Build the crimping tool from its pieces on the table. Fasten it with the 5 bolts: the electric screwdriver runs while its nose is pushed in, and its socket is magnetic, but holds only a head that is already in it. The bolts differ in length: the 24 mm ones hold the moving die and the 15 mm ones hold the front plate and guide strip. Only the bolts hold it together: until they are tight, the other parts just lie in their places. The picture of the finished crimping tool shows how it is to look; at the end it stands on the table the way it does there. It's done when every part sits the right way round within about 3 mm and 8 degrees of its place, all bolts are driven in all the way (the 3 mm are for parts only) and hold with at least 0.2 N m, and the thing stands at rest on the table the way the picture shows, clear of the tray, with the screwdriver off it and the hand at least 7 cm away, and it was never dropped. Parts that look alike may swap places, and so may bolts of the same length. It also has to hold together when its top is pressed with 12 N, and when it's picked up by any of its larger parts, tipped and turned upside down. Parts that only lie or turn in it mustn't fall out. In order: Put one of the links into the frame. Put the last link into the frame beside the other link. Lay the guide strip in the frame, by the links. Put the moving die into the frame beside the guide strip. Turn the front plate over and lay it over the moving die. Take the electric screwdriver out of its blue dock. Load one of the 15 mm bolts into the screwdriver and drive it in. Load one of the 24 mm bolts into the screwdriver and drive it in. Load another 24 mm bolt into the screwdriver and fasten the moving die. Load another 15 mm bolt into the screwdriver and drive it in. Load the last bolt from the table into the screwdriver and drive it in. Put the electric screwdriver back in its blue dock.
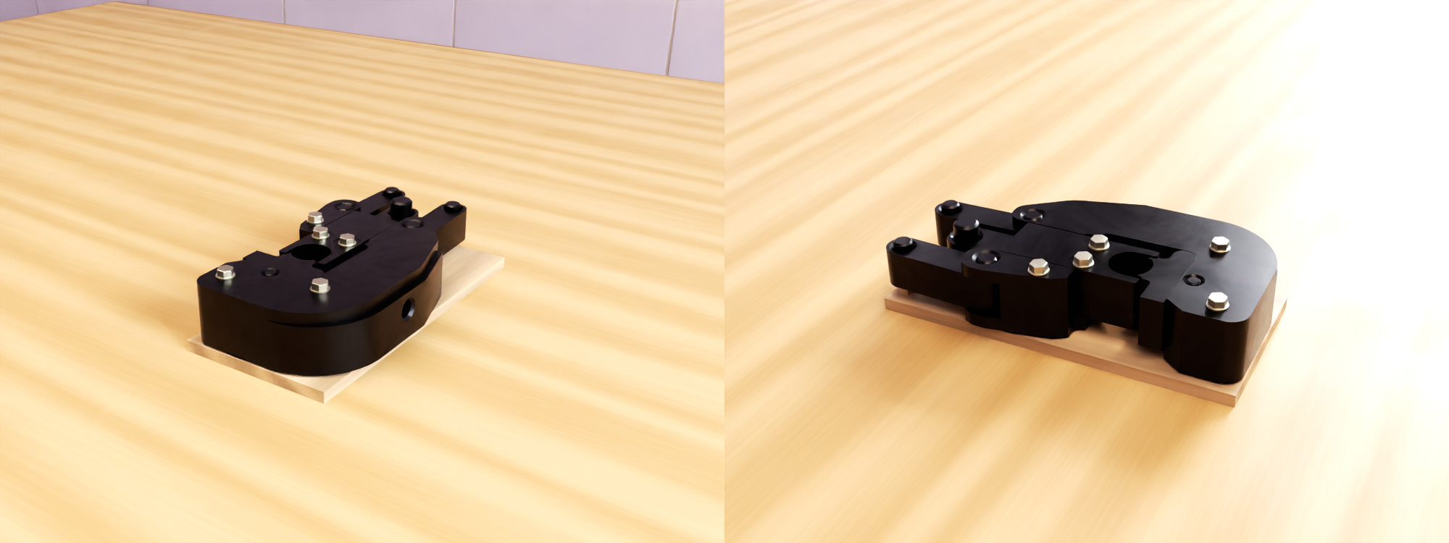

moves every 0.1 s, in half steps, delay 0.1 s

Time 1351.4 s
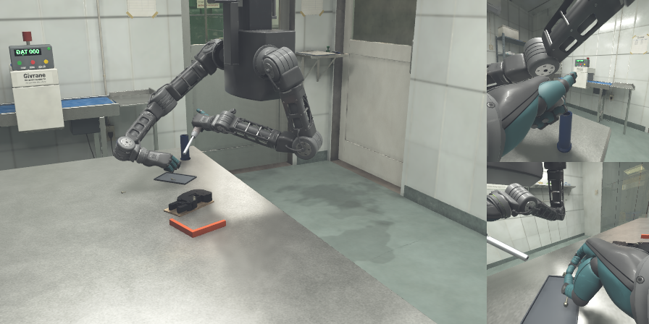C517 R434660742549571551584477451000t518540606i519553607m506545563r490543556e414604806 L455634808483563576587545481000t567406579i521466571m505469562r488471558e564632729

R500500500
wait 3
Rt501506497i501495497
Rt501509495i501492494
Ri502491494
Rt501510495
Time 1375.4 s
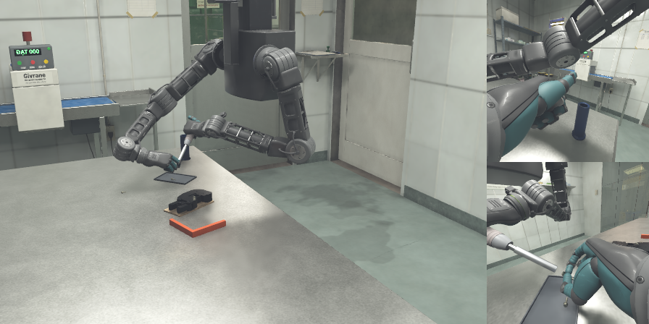C517 R434660742549571551584477451000t520540606i521553608m506545563r490543556e414604806 L449639795492565576591535479000t567406579i521466571m505469562r488471558e556634720

L491494495503498500500
L491494495503498500500
L491496495501498498500
L491496495501498498500
R500498500 L491494495503498500500
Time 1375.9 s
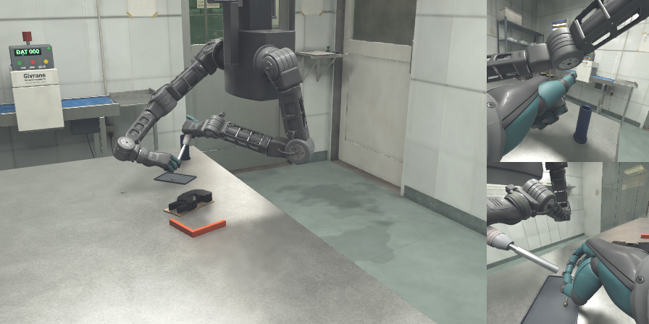C517 R434660742549571551584477451000t520540606i521553608m506545563r490543556e414604806 L447638794491563577592535482000t567406579i521466571m505469562r488471558e555634721

L492494493503498500500
L495498493501498498500
L497502495
hold
L498502496
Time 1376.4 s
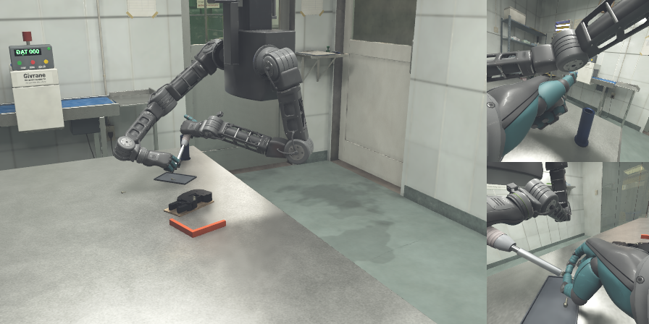C517 R434660742549571551584477451000t520540606i521553608m506545563r490543556e414604806 L445637793491561579593534484000t567406579i521466571m505469562r488471558e555634720

L498502496
L498502496
L498502499
hold
hold
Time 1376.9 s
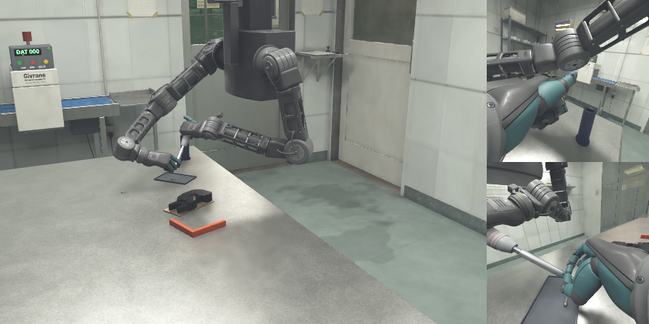C517 R434660742549571551584477451000t520540606i521553608m506545563r490543556e414604806 L445638792491561579593534484000t567406579i521466571m505470562r488471558e555634720

L501500498
hold
L500498497
hold
L497500497
hold
L501502498
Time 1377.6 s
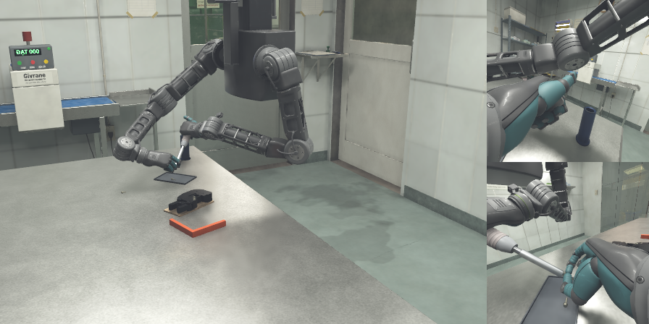C517 R434660742549571551584477451000t519540606i521553608m506545563r490543556e414604806 L445638792491561579593534484000t567406579i521466571m505469562r488471558e554634720

L501502498m500497495
L498502496
L497502495
L498504493
hold
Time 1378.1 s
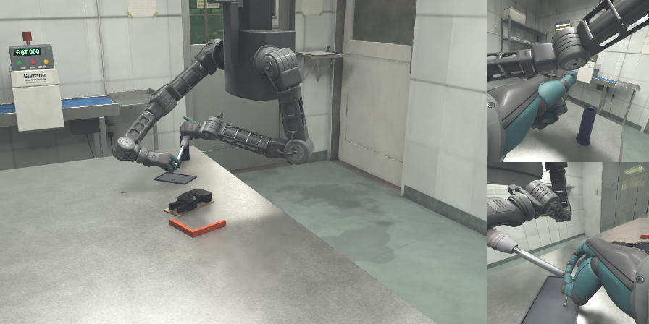C517 R434660742549571551584477451000t519540606i521553608m506545563r490543556e415604805 L445638792491561579593534484000t567406579i521466571m505470561r488471558e555634720

L498504496
hold
hold
hold
hold
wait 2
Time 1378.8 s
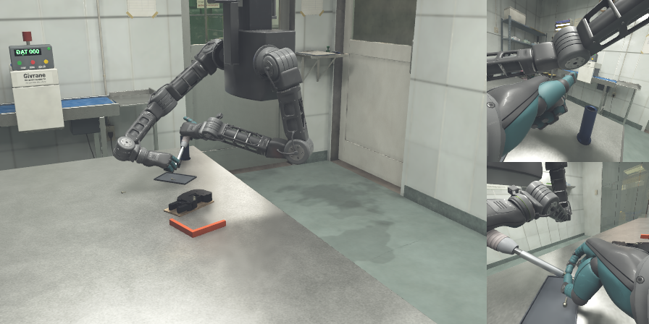C517 R434660741549571551584477451000t519540606i521553608m506545563r490543556e415604805 L445639792491562578593534484000t567406579i521466571m505470561r488471558e555634719

hold
hold
hold
hold
hold
hold
hold
hold
hold
hold
hold
hold
hold
hold
hold
hold
hold
hold
hold
hold
hold
hold
hold
hold
hold
hold
hold
hold
hold
hold
Rt504510494
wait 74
L500500497
L501498498
L502496501
L503494503
L502492504
hold
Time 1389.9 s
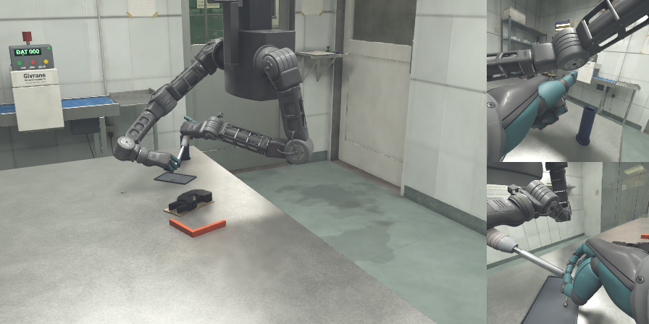C517 R434660742549571551584477451000t520540606i521553608m506545563r490543556e414604806 L445638792491561579593534484000t567406579i521466571m505470561r488471558e555634720

hold
hold
hold
hold
hold
hold
hold
hold
hold
hold
hold
hold
hold
hold
hold
hold
hold
hold
hold
hold
Rt501511493
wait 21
Rt500510494
hold
hold
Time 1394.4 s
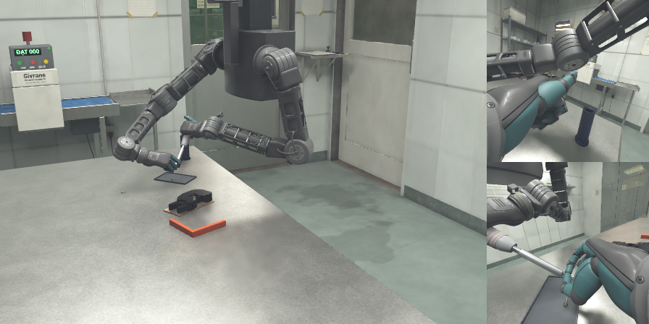C517 R434660742549571551584477451000t520540606i521553608m506545563r490543556e414604806 L445637793491561579593534484000t567406579i521466571m505470561r488471558e555634720

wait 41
Rt499510494
hold
hold
hold
R500500500499498502500
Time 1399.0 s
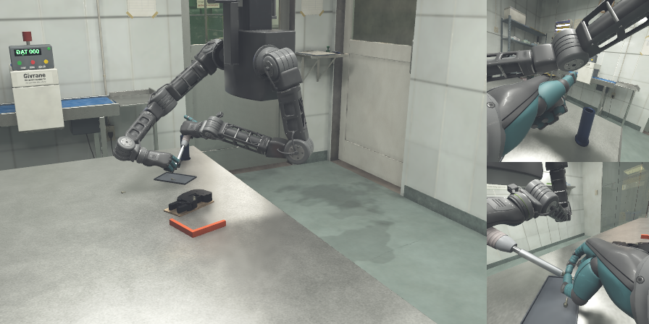C517 R434660742549571551584477451000t519540606i521553608m506545563r490543556e414604806 L445637793491561579593534484000t567406579i521466571m505470561r488471558e555634720

R502500501499496504500
R502500501499496504500
R502502501500496503500
R502502501499496502500
R502500501499496502500
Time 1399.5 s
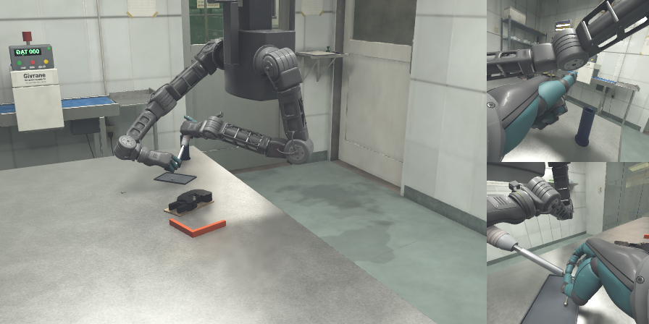C517 R434660742545573552586479454000t519540606i521553608m506545563r490543556e414604806 L445637793491561579593534484000t567406579i521466571m505470561r488471558e555634720

hold
R500500500t501510493
hold
hold
Ri500490494
R500498503
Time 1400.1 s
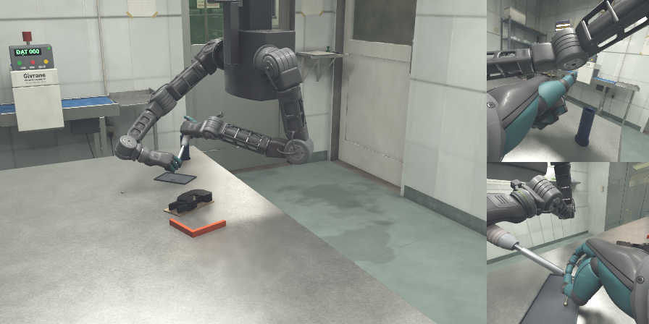C517 R434660742544573552587479455000t519540606i521553608m506545563r490543556e414604805 L445637793491561579593534484000t567406579i521466571m505470561r488471558e555634720

hold
R500498503
R502500501
hold
hold
R499500502
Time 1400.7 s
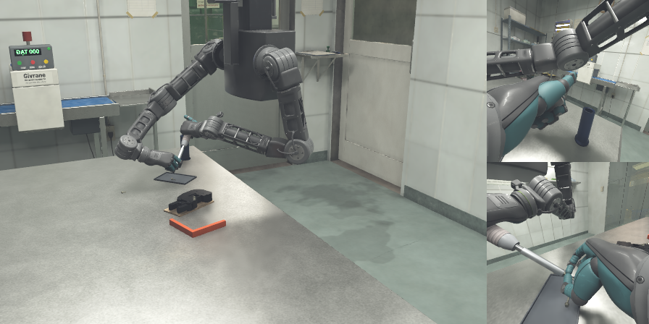C517 R434660743544573552587479455000t519540606i520553608m506545563r490543556e414604806 L445637793491561579593534484000t567406579i521466571m505470561r488471558e555634720

R499498502
hold
R500496503
hold
R502498501
R502498501
R502496501
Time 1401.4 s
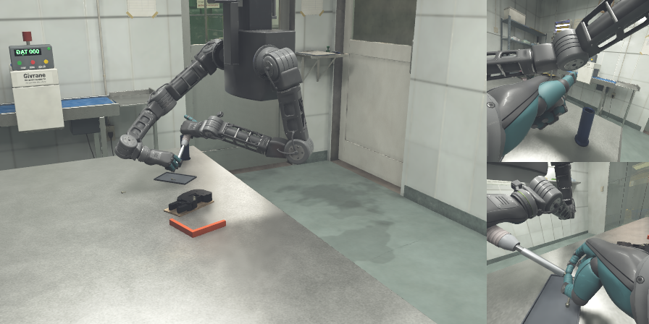C517 R434659743544573552587479455000t518540606i520553608m506545563r490543556e414604807 L445637793491561579593534484000t567406579i521466571m505470561r488471558e555634720

R500496503
hold
R500498503
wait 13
Rt503511494
hold
Ri501490493
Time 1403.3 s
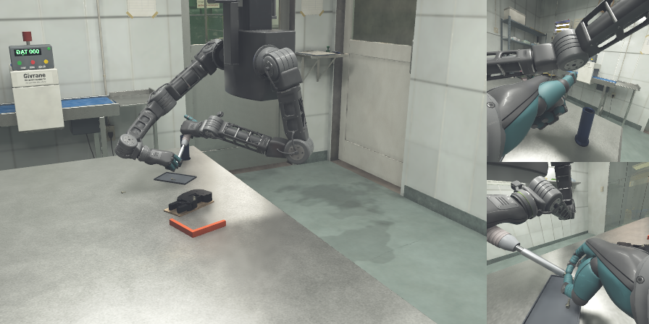C517 R434659743544573552587479455000t518540606i520553608m506545563r490543556e414604807 L445637793491561578593534484000t567406579i521466571m505470561r488471558e555634721

hold
hold
Ri502491494
hold
hold
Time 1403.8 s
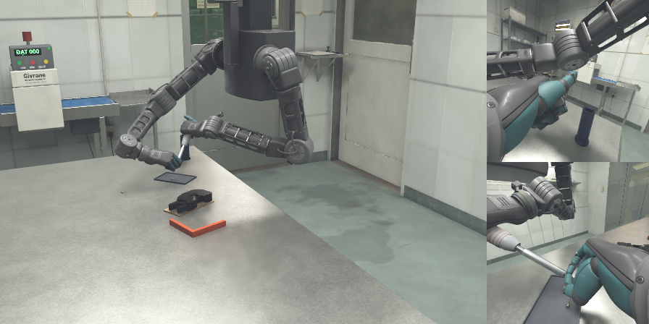C517 R434659743544573552587479455000t518540606i519553608m506545563r490543556e414604807 L445637793491561578593534484000t567406579i521466571m505470561r488471558e555634721

hold
hold
hold
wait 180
R500502500
R498504499
